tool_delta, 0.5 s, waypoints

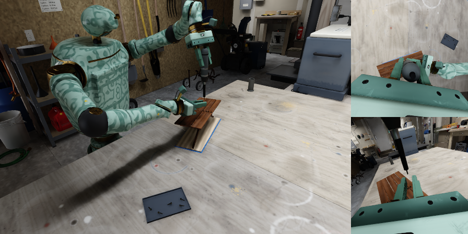R 98 413 864, 84 17 52, 53 0 -85, 15. L 111 227 865, 22 92 -34, -85 0 -53, 31. Base. Camera 601, -3 48 87, 100 6 0

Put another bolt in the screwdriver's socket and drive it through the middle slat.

R482483473500458500485 L457488517499500500469 B500500500
